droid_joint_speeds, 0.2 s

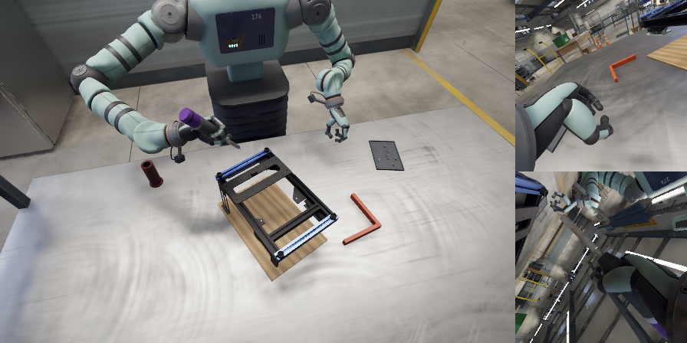R joints 50 67 -53 101 0 46 -20, 524 -126 307, 74 67 -5, -61 71 35, 0, tips 31 55 86, 16 28 62, 5 27 62. L joints -5 38 -18 138 27 -90 99, 377 244 84, 24 -26 -94, -87 -48 -9, 5, tips 15 -27 90, 15 -52 92, 6 -37 62. Torso joints 255. Base. Camera 993 -133 744, -63 10 -77, 20 98 -4

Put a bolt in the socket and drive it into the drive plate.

[0.58, 0.06, -0.40, -0.24, -0.55, 0.09, 0.26, 1.00, 0.000, 0.000, 0.000, 0.000, 0.000, 0.000, 0.000, 0.000, 0.000, -0.26, 0.46, 0.42, -0.25, 0.28, 0.49, -0.19, 0.93, 0.000, 0.000, 0.000, 0.000, 0.000, 0.000, 0.000, 0.000, 0.000, -0.003, 0.000, 0.000, 0.00]
